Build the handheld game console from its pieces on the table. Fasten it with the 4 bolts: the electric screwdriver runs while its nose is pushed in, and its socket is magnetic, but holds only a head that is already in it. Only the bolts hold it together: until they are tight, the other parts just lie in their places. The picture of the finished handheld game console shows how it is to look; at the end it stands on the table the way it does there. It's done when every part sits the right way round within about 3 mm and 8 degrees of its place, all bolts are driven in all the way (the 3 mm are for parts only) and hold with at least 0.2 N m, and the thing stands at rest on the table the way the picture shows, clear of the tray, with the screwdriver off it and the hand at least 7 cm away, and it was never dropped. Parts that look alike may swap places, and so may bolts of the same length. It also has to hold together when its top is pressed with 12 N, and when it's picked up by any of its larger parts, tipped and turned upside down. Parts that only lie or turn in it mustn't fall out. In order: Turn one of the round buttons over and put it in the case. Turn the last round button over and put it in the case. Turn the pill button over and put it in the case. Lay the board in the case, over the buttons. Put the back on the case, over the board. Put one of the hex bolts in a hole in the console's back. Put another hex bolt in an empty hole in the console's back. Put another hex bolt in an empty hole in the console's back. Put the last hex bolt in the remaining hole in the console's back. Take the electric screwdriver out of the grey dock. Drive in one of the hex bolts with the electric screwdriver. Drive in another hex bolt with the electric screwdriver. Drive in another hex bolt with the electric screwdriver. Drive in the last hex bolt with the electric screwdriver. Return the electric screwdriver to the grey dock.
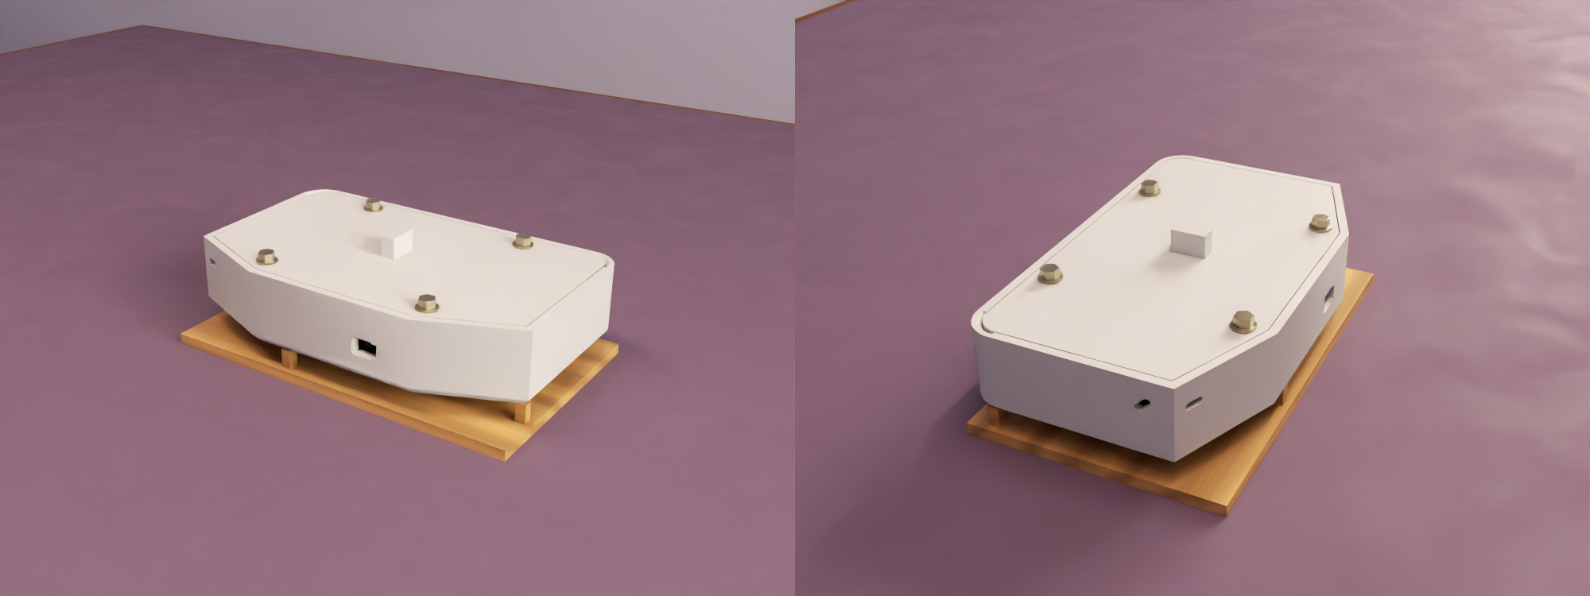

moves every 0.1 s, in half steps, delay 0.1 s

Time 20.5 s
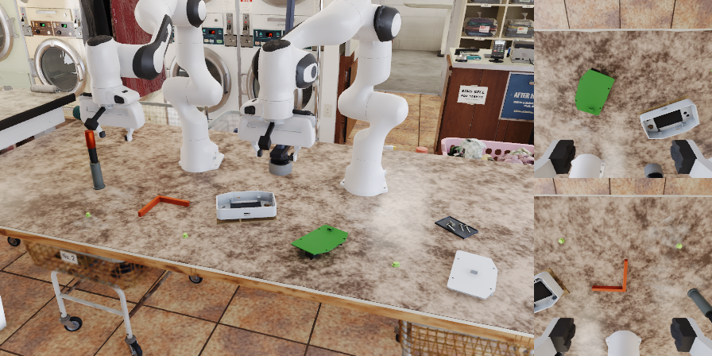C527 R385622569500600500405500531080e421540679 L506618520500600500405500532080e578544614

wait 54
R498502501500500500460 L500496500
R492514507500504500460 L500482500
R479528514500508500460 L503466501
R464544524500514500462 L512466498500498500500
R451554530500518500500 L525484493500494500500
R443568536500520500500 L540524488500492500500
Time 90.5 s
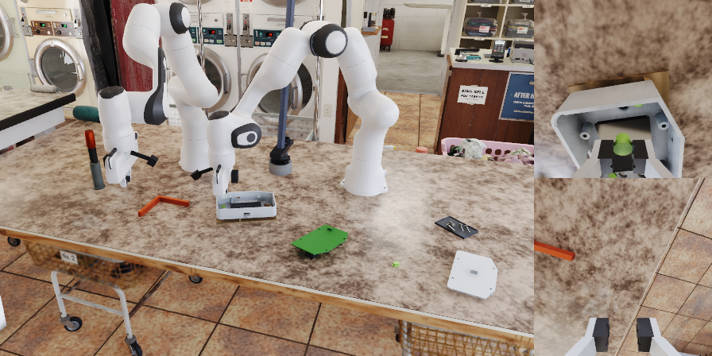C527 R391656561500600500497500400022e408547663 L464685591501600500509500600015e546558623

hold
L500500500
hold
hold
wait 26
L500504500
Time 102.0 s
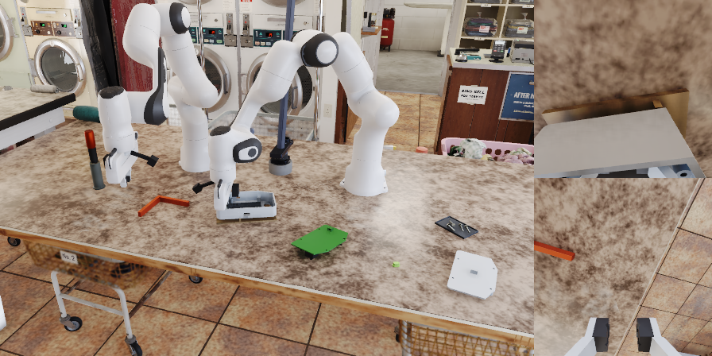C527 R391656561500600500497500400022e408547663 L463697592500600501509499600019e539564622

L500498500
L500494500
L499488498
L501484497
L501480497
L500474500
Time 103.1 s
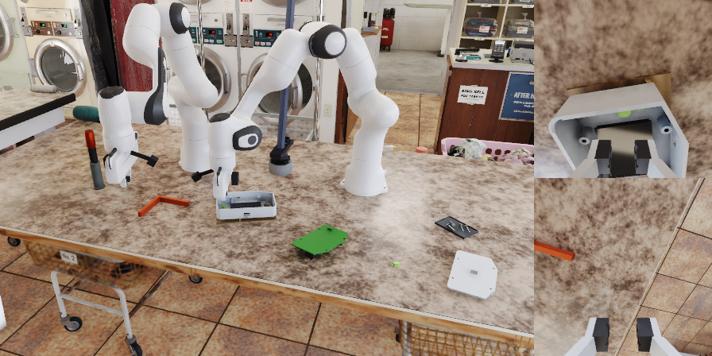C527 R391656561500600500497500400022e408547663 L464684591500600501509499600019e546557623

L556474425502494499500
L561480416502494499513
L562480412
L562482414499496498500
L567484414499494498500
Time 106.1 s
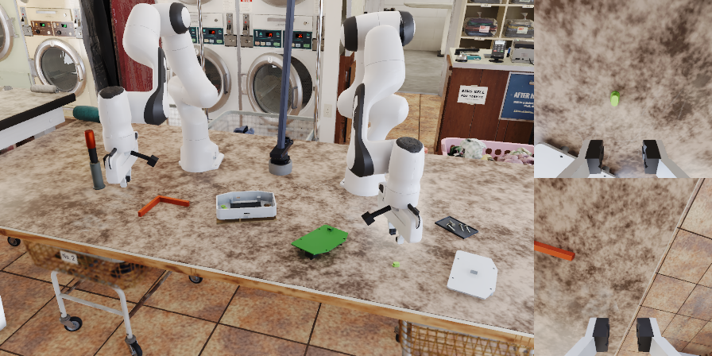C527 R391656561500600500497500400022e408547663 L593682517500600500481500598032e584550599

L500516500
hold
hold
hold
hold
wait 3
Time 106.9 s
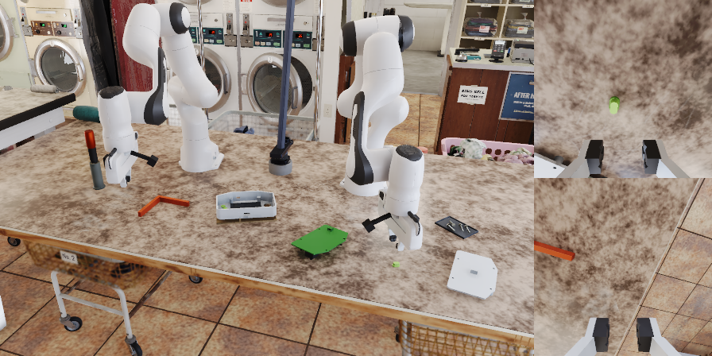C527 R391656561500600500497500400022e408547663 L593686517500600500481500598032e583552596

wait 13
L500500500500500500496
L501508497500502500500
L502520495500508500500
L504536492500514500500
L505546490500518500500
L507546489500516500500
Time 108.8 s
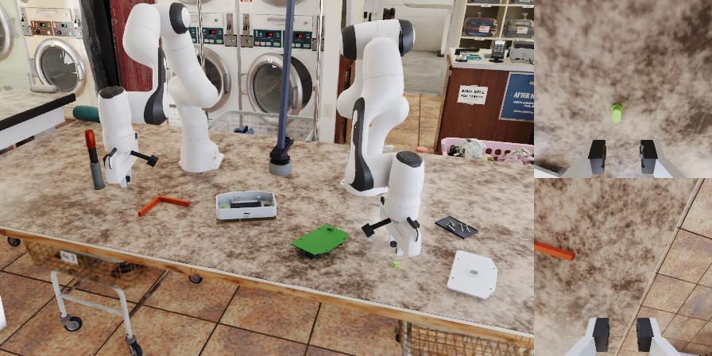C527 R391656561500600500497500400022e408547663 L594693516500600500490500600028e583556590

L506538494500510500500
L502526495
L500520500498502501500
L500516500
L502514499500500500500
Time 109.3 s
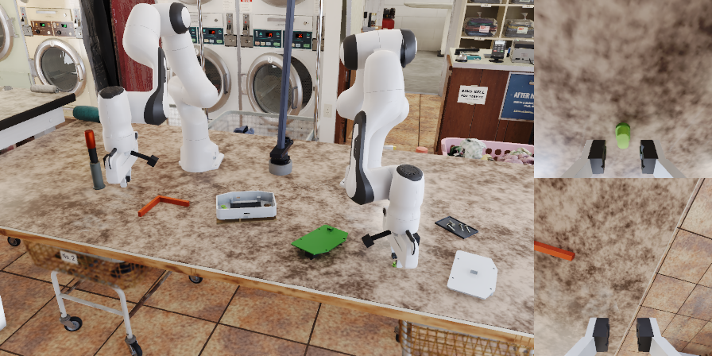C527 R391656561500600500497500400022e408547663 L595700515500600500495500600028e583560585

L499510498
hold
hold
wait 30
L500498500
L500496500500500500493
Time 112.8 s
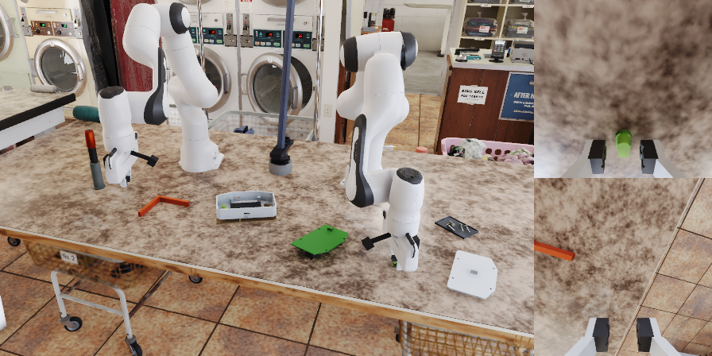C527 R391656561500600500497500400022e408547663 L595702514500600500495500600028e583561583

hold
hold
L501500502500500500493
hold
L500500500500500500494
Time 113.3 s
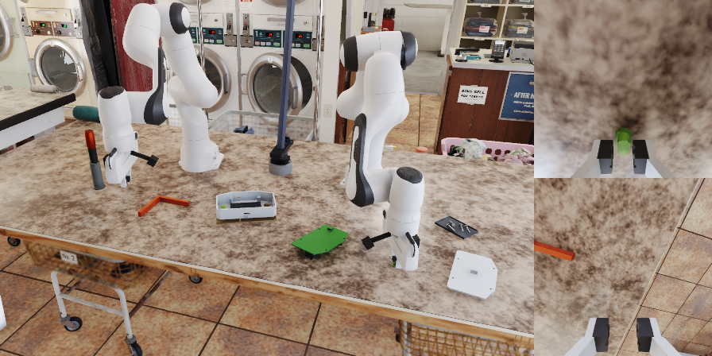C527 R391656561500600500497500400022e408547663 L595701515500600500495500600015e583561584

hold
L500500500500500500497
hold
L500500500500500500497
R502500499500502500508 L500498500
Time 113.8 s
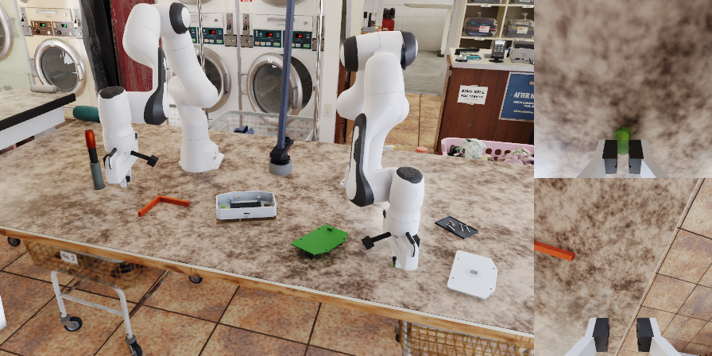C527 R391656561500600500497500400022e408547663 L595701515500600500495500600009e583561584

R512498498498508494500 L500482500
R521494494496514489500 L497464499501500502500
R533488492496522482500 L492452501501498504500
R548486491496530476500 L485452505502496506500
R562480490497538467500 L469456513505488513500
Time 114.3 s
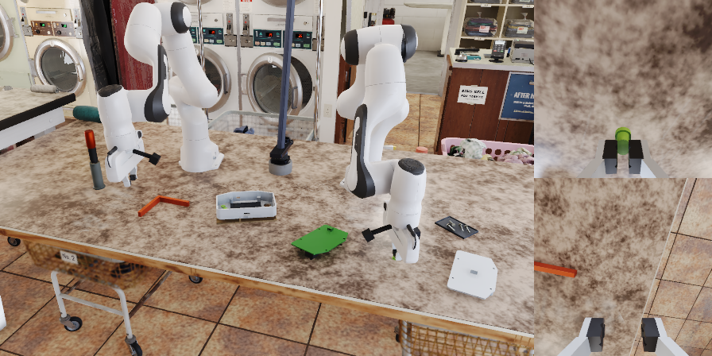C527 R398654559512599496480499402030e409546664 L593692515498600500494499600009e584555590

R571476491497544461500 L450460520510482522500
R575474494500546458500 L429462532515476531500e508476535
R575478496503546454500 L416462539519472536500
R575482496506544453500 L407462544522468539500
R578484498508542452500 L409460543525468540500
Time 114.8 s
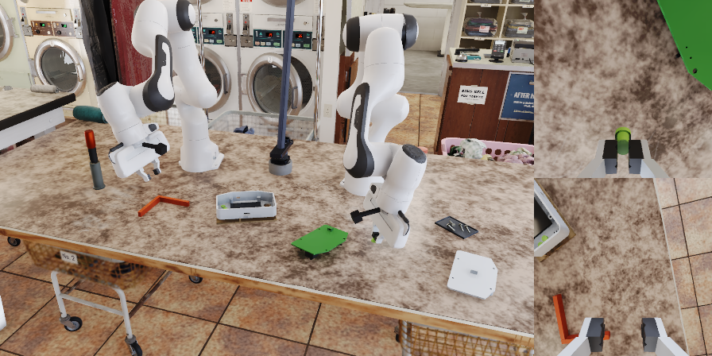C527 R417649558545588485444515419030e413545667 L575682524470595510473481595009e587549599

R578484499512540451500 L409456543527470539500
R580486503516538450500 L413454542528472537500
R579488508518536449500 L412454540532474535500
R576488511520534448500 L411456536534476535500
R572490512523530447500 L410456539534478536500
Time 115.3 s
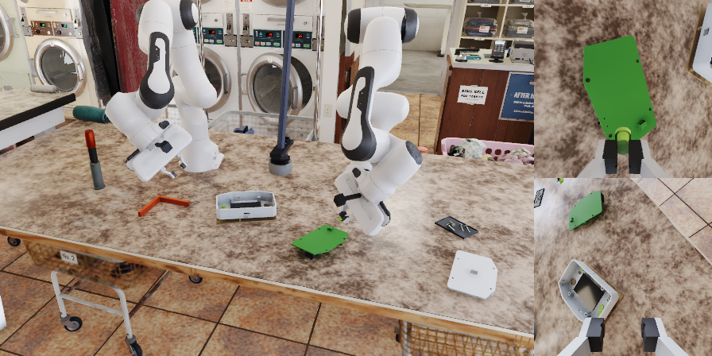C527 R438645559573564476435554446030e415544667 L551670535438576521462448576009e589545606

R570492511524526449500e485506493 L412456540536478536500
R571496515526522448500 L416458539538480535500
R572498517529520445500 L420456537537484533500
R571502519531518444500 L419456540539486533500
R569506520531516444500 L414456539544486533500
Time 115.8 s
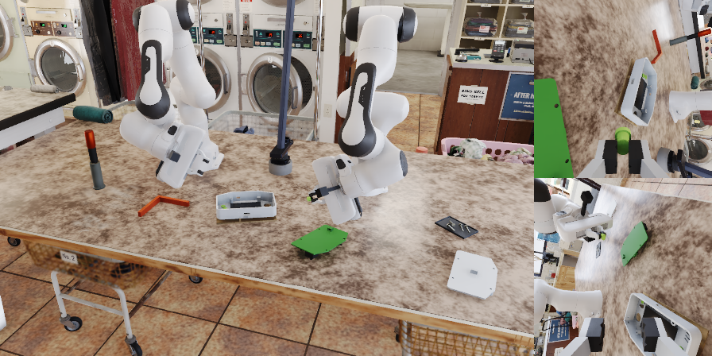C527 R455644562589535471458587475030e411545665 L531660544417548528469419550009e588545607

R569506520530510447500 L411456541546488534500
R566506517529506451500 L412454540544490533500
R563502509523504462500 L419460535541494530500
R558500502515502476500 L431468531535496526500
R556502495508500487500 L442476527526498518500
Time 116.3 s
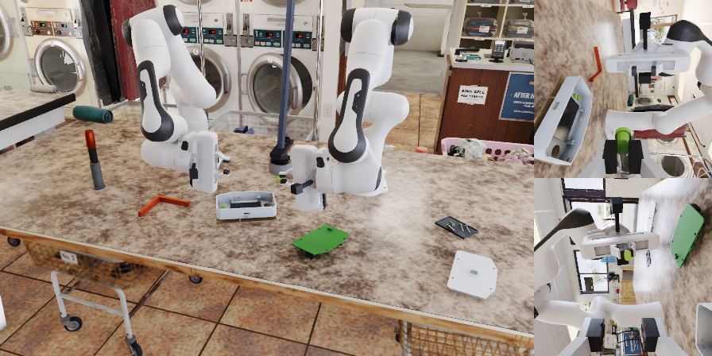C527 R473645566595504468496600501030e403552657 L509649554406512532492401511009e585546605

R554504489504500492500 L451484522517498513500
R543502489 L457492517509500507500
R531500493 L466498512503500503500
R515500495500500500500 L481500505
hold
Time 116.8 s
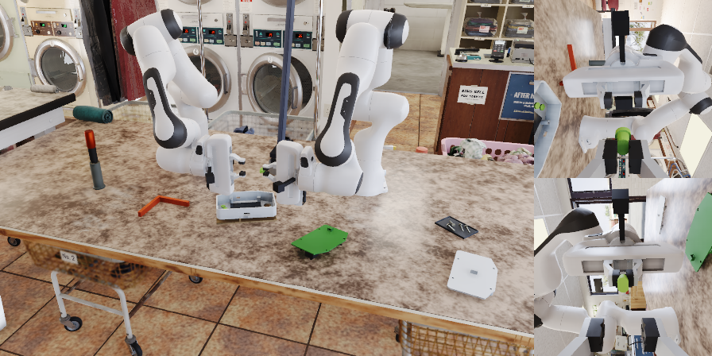C527 R484645563595500469501600503030e402556650 L497645559405500532500400500009e581548603

R500500500 L500500500
hold
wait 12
R504500499
R519502493
R533502490498502501500
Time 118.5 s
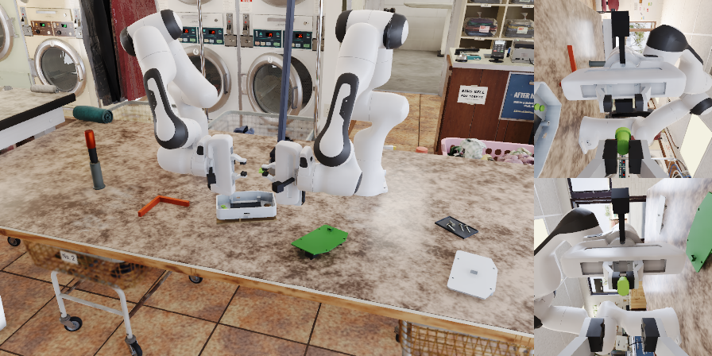C527 R486646563595500469501600503030e403557649 L497645559405501532500400501009e581548603

R538500488
R536500489498502501500
R529502492
R519502495
R512500493
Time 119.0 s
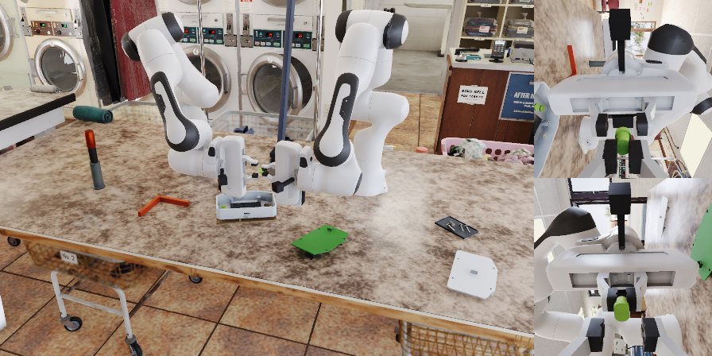C527 R494646560595499468501600502030e405559646 L497646559405501532500400501009e581548603

R512500493
hold
R502500499
hold
hold
hold
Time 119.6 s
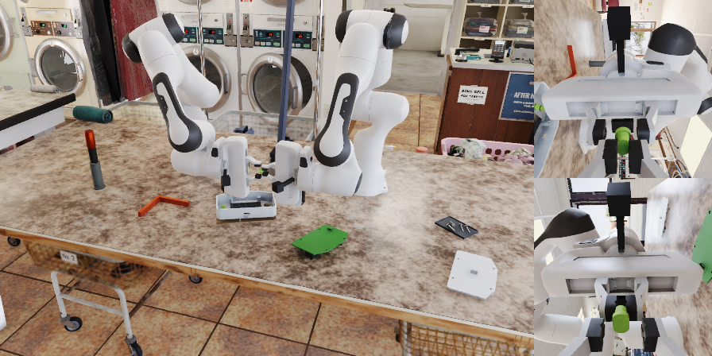C527 R496646560595500468501600502030e405560645 L497646559405500532500400501009e581548603

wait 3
R502498499
R502496499500500500493
hold
hold
R500500500500500500493
hold
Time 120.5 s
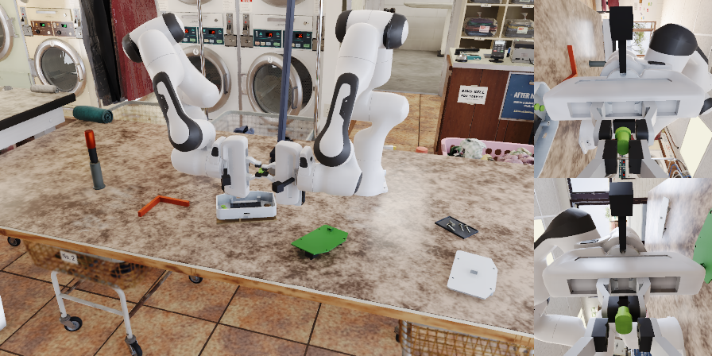C527 R496645560595500468501600502016e405559645 L497646559405500532500400501009e581548603

R500500500500500500494
hold
R500500500500500500495
hold
hold
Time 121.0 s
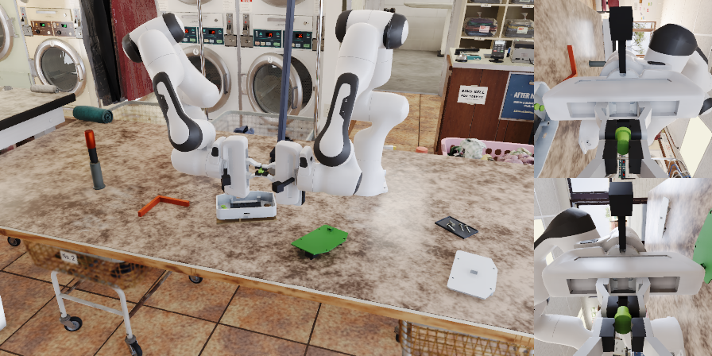C527 R496645560595500468501600502012e405559645 L497645559405500532500400500009e581548603

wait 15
L500500500500500500511
hold
hold
hold
R498500501 L502500499
R487500505 L514500497
R476500509e490494512 L527502492
